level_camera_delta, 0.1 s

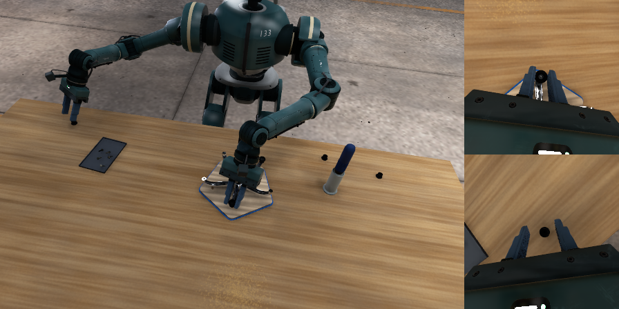R -556 759 881, -33 87 -38, -75 0 66, 46. L 47 730 499, -22 87 -45, -91 -1 42, 22. Base. Camera 808, 5 73 68, 100 -6 0

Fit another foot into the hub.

R500501500 L501508499500500500497 B500500500
